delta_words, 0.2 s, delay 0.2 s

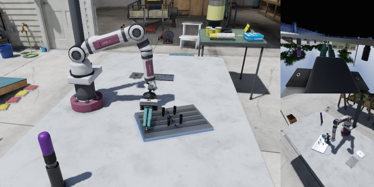R 12 552 766, -11 29 -95, 99 0 -12, 6. Camera 1355, -1 46 89, 100 3 0

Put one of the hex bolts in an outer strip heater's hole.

R down 2 away 1 tipaway 0 close 6
